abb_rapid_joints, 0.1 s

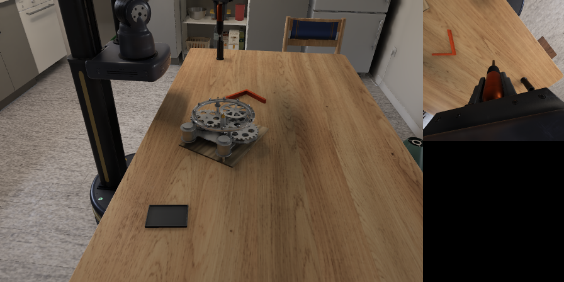R joints -44 31 88 0 61 -16, 378 307 1066, -1 0 -100, -87 50 0, 33. Torso joints 594. Base. Camera 514 -1245 1439, -9 81 -57, 99 12 1
MoveAbsJ [-44.0,30.7,88.0,0.4,61.2,-16.0], vmax, fine, tool0;
g_MoveTo 33.2;
Set_torso [594.4];
Set_base [0.0,0.0,0.0];

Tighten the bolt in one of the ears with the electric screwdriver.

MoveAbsJ [-38.9,26.6,94.0,0.0,59.3,-20.8], vmax, fine, tool0;
g_MoveTo 0.0;
Set_base [0.0,0.2,0.0];
